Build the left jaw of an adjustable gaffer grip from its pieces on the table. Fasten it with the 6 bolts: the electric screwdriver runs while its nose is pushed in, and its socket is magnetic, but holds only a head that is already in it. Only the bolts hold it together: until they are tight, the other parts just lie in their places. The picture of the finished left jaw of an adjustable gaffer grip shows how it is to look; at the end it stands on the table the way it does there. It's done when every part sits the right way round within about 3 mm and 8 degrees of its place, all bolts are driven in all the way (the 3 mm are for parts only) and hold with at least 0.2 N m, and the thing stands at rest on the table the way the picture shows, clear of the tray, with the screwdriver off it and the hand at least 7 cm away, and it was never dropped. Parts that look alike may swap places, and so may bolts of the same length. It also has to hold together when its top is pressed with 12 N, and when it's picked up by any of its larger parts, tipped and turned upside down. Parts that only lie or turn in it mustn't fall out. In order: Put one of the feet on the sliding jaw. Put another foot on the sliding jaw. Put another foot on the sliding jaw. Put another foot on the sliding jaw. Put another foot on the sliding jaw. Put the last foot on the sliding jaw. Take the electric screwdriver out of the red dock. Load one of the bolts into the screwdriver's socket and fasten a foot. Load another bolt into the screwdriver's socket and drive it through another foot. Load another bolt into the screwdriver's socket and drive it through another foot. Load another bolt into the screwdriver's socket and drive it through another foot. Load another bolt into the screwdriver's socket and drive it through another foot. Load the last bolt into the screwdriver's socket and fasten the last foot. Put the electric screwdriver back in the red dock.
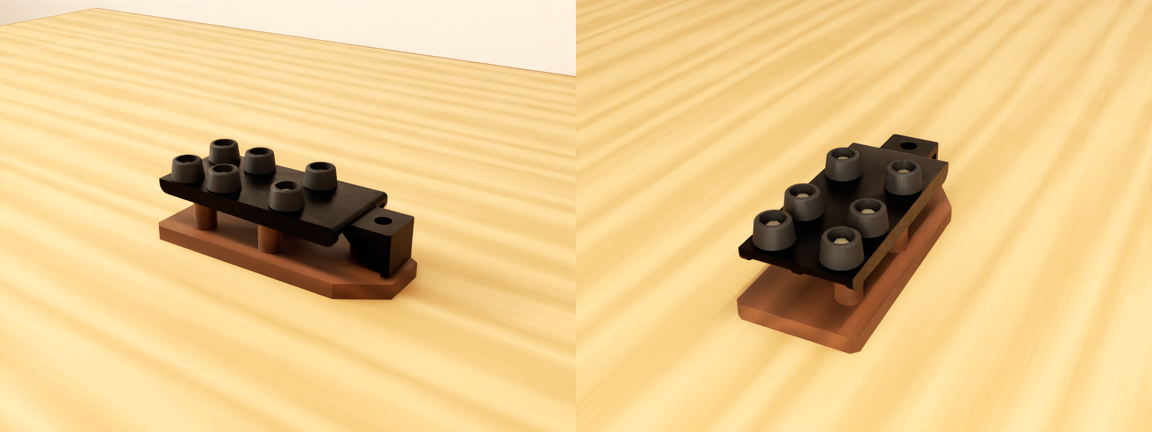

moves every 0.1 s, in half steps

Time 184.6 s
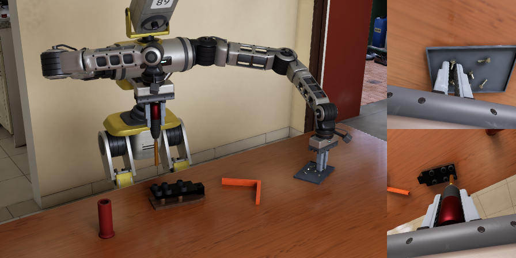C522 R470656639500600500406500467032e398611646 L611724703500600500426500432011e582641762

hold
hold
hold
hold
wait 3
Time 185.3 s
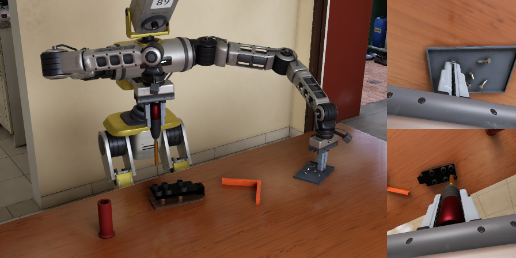C522 R470656639500600500406500467032e398611646 L611724703500600500426500432003e582641762

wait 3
L498502502500500500509
L498488500
L498470500
L493452497500500500509
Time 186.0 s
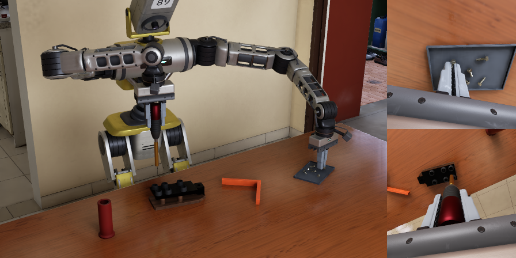C522 R470656639500600500406500467032e398611646 L611722703500600500426500432003e582640763

L477446492500502502500
L457450479493518513500
L437458469490534522500
L418460460486542528500
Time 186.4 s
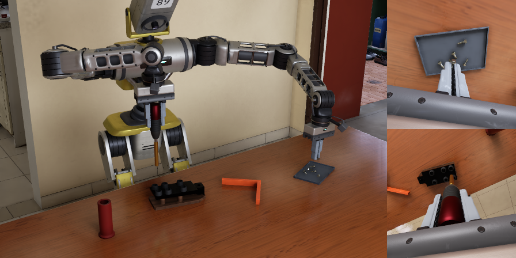C522 R470656639500600500406500467032e398611646 L602711699492600496419491443003e582637766

L407458454484542530500
L403460453481542527500
L401462452479540526500
L403468455477540526500e501498486
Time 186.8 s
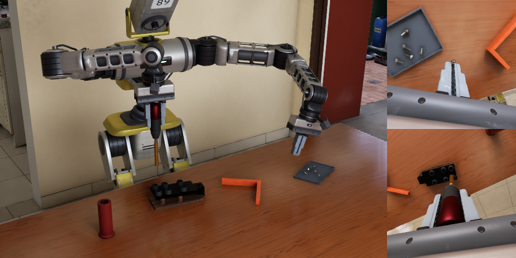C522 R470656639500600500406500467032e398611646 L582702689470595489409468473003e582638764

L403474455475538526500
L401478452471538525500
L399482452467540524500
L399486454463538523500
